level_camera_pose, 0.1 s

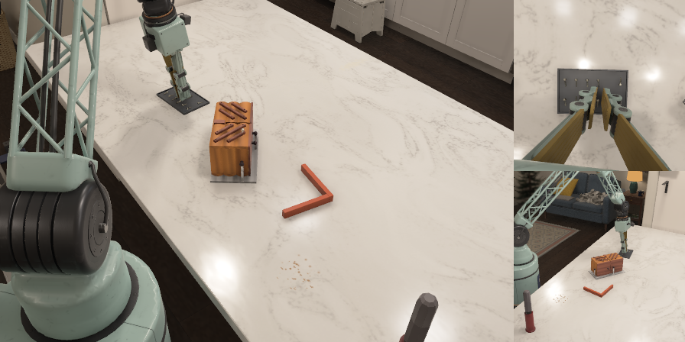R -226 781 1286, 13 99 10, 58 0 -82, 11. Base. Camera 822, 0 65 76, 100 0 0
R443695571513599510558500418011 B500500500

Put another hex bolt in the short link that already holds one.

R443697571513599509557500418011
